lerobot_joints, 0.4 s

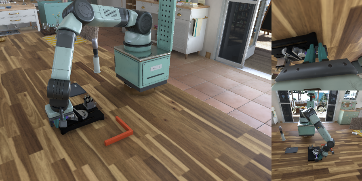R joints -9 73 30 74 -60 66 153, 524 126 43, 0 -42 -91, 100 -2 1, 16. Camera 705 935 613, -51 -71 -47, -81 58 1
{"j1.pos": -8.6, "j2.pos": 72.7, "j3.pos": 29.9, "j4.pos": 74.0, "j5.pos": -59.5, "j6.pos": 65.7, "j7.pos": 152.7, "grip.pos": 17}

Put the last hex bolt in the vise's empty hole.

{"j1.pos": -7.8, "j2.pos": 68.4, "j3.pos": 30.5, "j4.pos": 77.1, "j5.pos": -58.2, "j6.pos": 67.3, "j7.pos": 149.9, "grip.pos": 17}
